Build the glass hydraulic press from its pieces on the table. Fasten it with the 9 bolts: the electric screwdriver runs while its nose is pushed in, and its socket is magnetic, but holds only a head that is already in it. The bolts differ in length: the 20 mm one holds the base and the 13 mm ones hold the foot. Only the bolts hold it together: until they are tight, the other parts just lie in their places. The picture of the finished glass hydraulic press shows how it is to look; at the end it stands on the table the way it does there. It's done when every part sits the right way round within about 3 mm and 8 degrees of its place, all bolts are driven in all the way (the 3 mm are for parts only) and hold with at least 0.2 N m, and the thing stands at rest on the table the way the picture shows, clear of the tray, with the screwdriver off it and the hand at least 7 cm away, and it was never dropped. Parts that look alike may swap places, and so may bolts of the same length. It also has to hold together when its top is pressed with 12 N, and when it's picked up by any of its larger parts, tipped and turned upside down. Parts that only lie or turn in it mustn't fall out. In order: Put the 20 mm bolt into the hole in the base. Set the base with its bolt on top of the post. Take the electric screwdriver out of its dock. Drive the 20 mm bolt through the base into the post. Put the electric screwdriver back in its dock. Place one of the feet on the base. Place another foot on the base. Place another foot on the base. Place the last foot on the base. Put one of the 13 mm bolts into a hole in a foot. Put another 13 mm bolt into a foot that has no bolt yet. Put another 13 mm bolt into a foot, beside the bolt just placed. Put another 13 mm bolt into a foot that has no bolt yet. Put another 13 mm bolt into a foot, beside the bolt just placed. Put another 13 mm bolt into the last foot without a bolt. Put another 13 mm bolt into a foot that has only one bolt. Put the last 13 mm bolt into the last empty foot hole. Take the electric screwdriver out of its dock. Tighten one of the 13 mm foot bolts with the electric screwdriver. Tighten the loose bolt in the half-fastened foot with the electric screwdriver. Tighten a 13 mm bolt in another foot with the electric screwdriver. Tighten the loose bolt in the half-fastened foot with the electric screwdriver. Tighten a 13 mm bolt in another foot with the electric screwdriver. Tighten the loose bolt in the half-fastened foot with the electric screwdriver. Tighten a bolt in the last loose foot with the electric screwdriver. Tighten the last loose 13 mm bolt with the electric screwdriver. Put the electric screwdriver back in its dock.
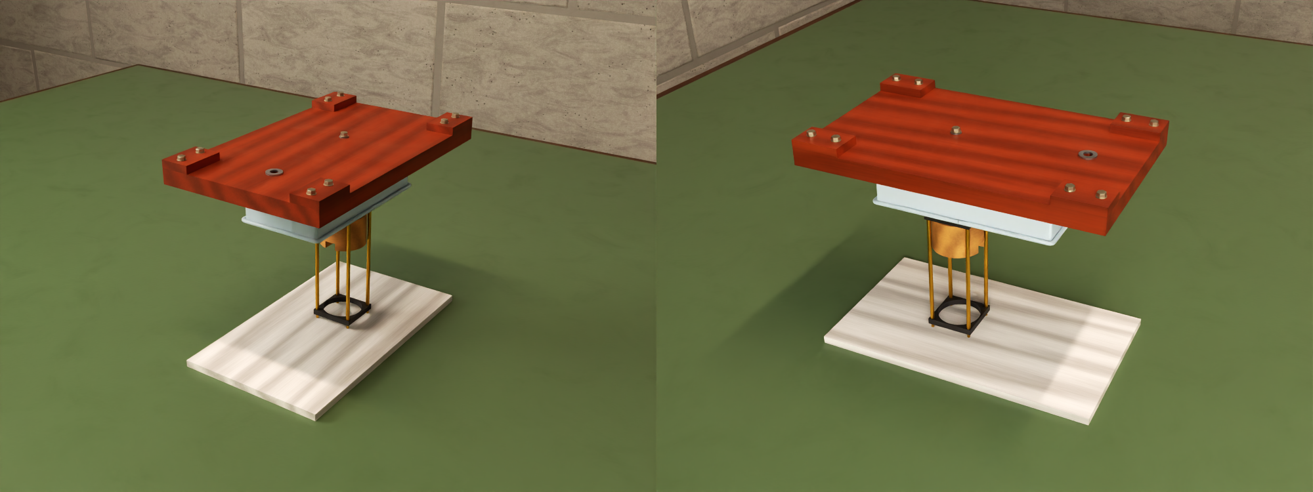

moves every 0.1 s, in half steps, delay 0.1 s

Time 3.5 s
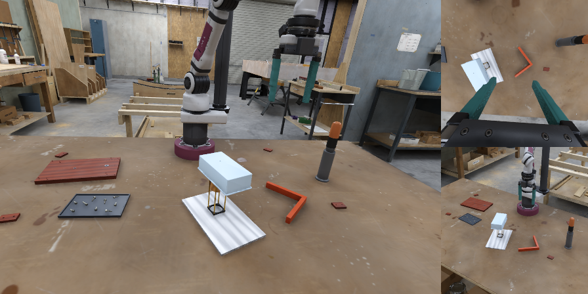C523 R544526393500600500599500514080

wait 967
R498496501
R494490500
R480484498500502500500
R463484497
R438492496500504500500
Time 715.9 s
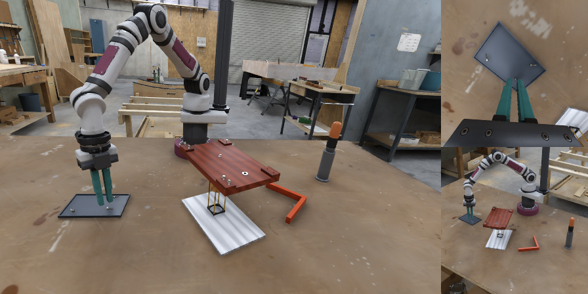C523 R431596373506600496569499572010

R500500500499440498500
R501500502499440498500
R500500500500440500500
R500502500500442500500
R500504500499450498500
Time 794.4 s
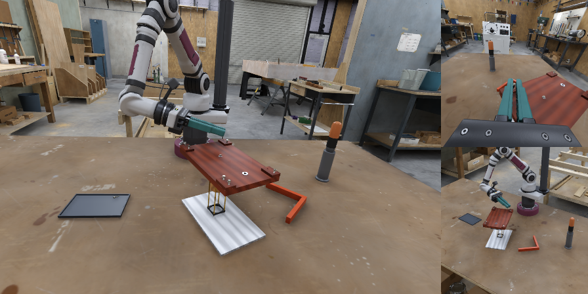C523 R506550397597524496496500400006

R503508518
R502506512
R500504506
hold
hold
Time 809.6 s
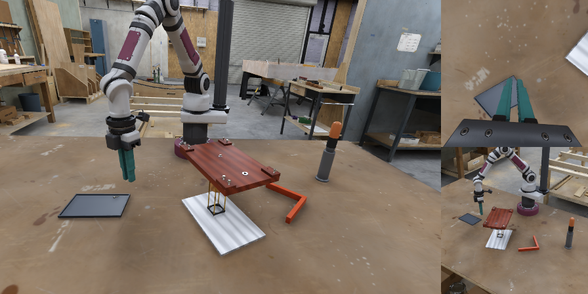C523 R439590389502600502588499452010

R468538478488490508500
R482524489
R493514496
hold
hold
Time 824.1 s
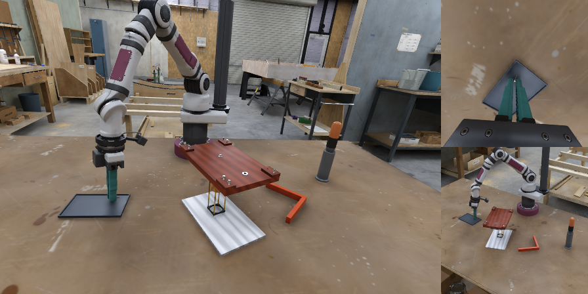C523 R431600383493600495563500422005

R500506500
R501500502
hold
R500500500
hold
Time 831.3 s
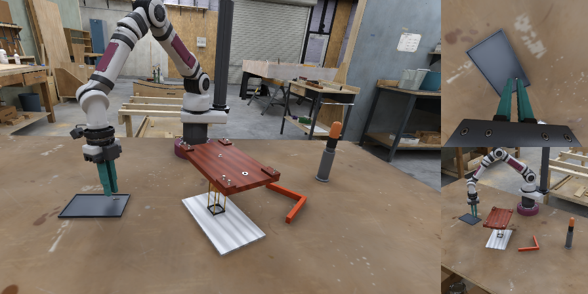C523 R431595383508600497542499591009

R500498500500442500500
R500498500500442500500
R501500502500442500500
R499502502498446501500
R498504501500450500500
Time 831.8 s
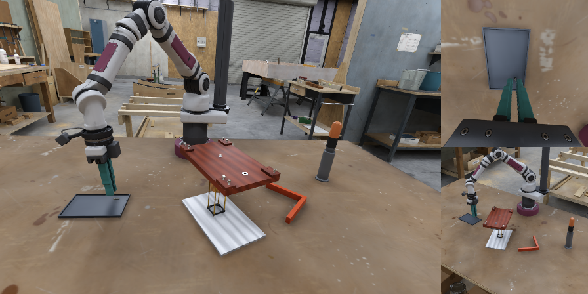C523 R431595383509600501491499600009

R498508501500460500500
R500512500500472500500
R500512500500486500500
R500510500
hold
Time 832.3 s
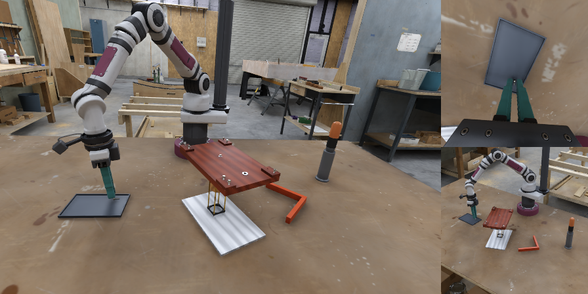C523 R431597383508600504465499594009

hold
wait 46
R500502500
R500504500
R500506500
R500508500
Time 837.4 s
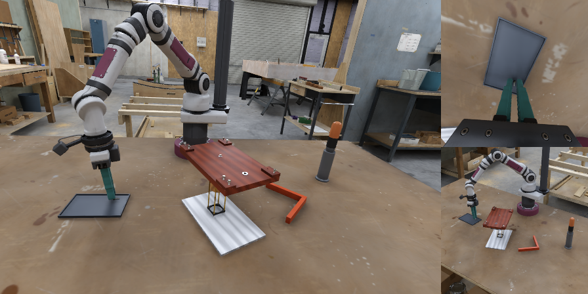C523 R431598383508600504465499594009

R500510500
R500510500
R500510500
R500510500
R500508500
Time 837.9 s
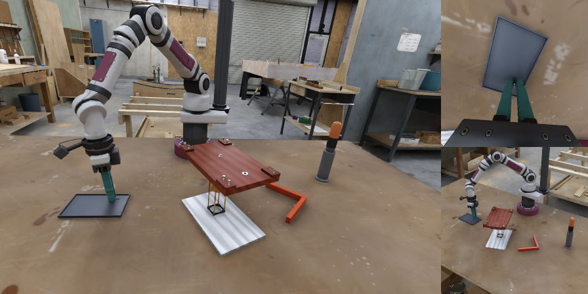C523 R431601383508600504465499594009

R500500500
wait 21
R500500500500498500491
hold
hold
hold
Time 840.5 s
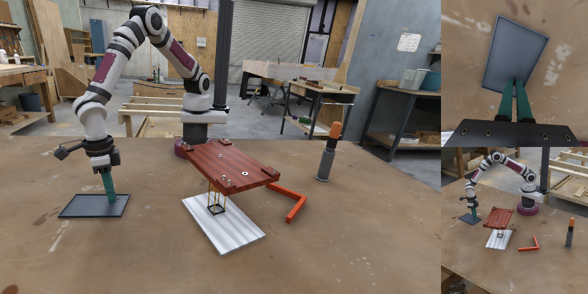C523 R431601383508600504464499593006

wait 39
R500496500
R500492500
R503478497499500502500
R506462494497498505500
R515442487497492509500
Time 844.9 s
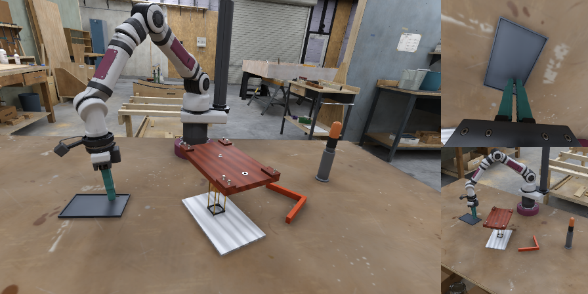C523 R431598383507600503464500593006

R525426478494488514500
R536418468490484522500
R547420461487482527500
R556422458484480530500
R565424459480480531500
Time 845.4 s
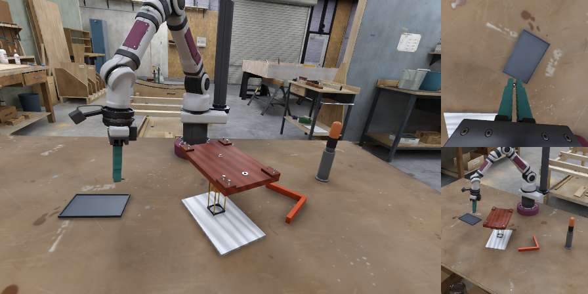C523 R440578375488599493452500588006

R574426461477480534500
R581430463475480535500
R584434466473480533500
R586438472473480533500
R590442479470480532500
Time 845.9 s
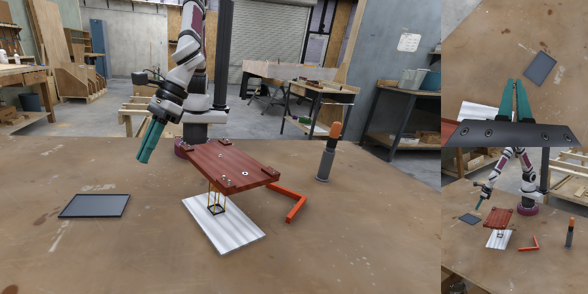C523 R460559366461586467437501578006

R595444482468478533500
R598448487468474531500
R601454490465472529500
R606464493464468528500
R611472493464464526500
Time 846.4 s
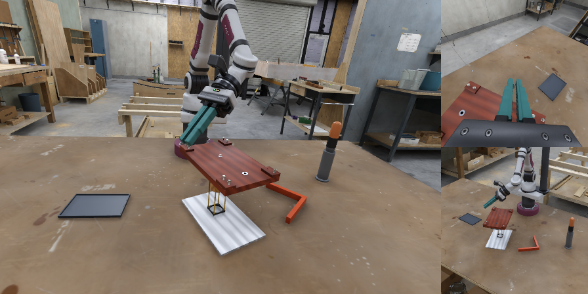C523 R486545362451558435421502561006

R611486495465460521500
R608502498467458516500
R596520500472458511500
R575536500479464506500
R549538502487476504500
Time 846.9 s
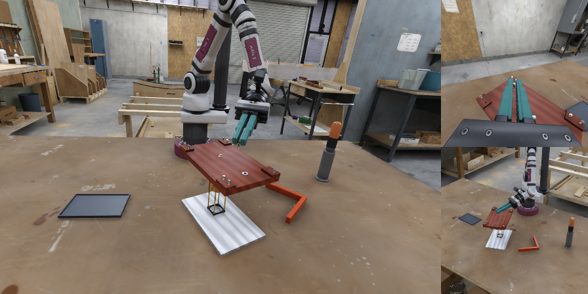C523 R514544362472529408404502529006

R525530501494488502500
R508518500499494502500
hold
hold
hold
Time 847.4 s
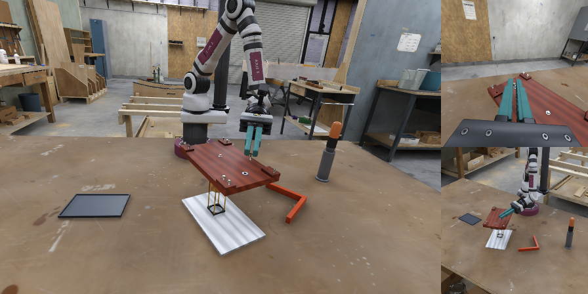C523 R519550362481524405402501520006

hold
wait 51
R508500500
R518502497
R529504493
R539504492
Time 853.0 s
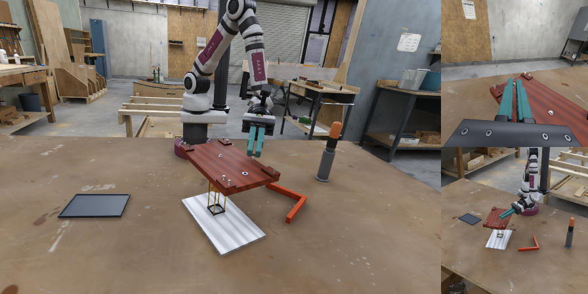C523 R521550361480524405402501521006

R538508495
R528510496
R518508497
R510506499
R504504501
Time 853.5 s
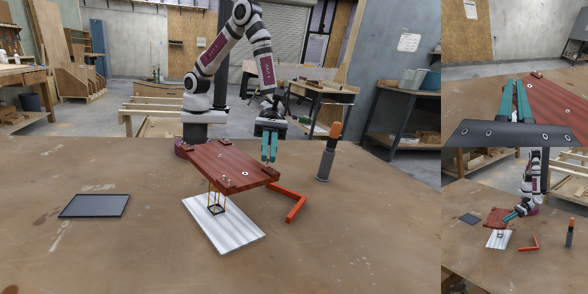C523 R528552360480524405402501521006

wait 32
R502502499
hold
hold
hold
hold
hold
hold
hold
hold
hold
hold
hold
hold
hold
hold
hold
hold
hold
hold
hold
hold
hold
hold
hold
hold
hold
hold
hold
hold
hold
hold
hold
R500502500
R501502502
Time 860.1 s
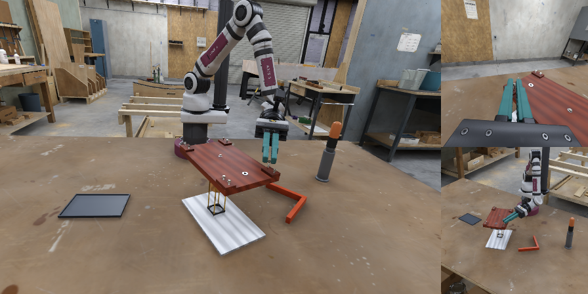C523 R529552360480524405402501521006

R501502502
hold
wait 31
R498502499
hold
hold
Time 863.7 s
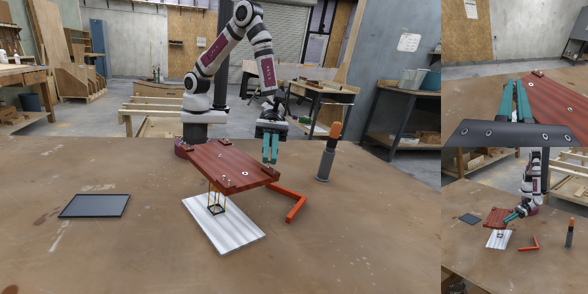C523 R529553360480524405402501521006

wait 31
R500502500
R500504500
R500504500
R500504500
hold
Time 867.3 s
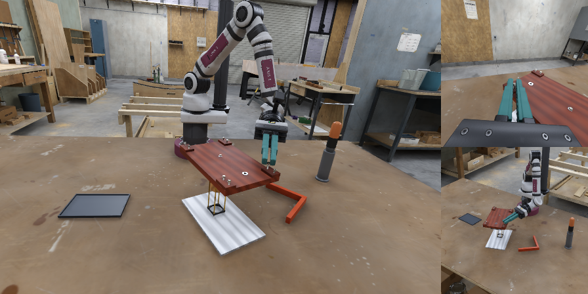C523 R529553360480524405402501521006

R500506500
hold
R500504500
hold
hold
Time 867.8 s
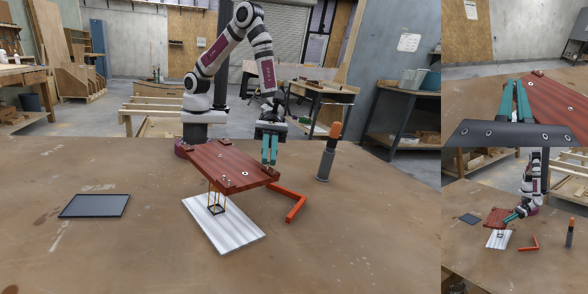C523 R529553360480523405402501521006

hold
hold
hold
hold
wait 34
R500502500
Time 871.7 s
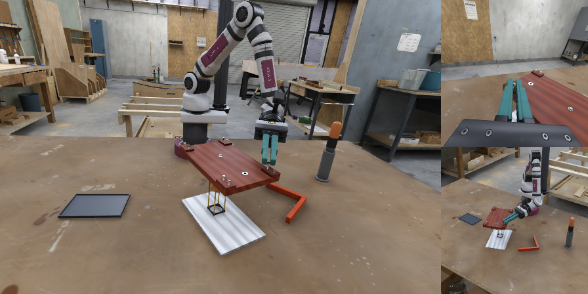C523 R529553360480523405402501521006

R500500500
R500498500
hold
R501498502
hold
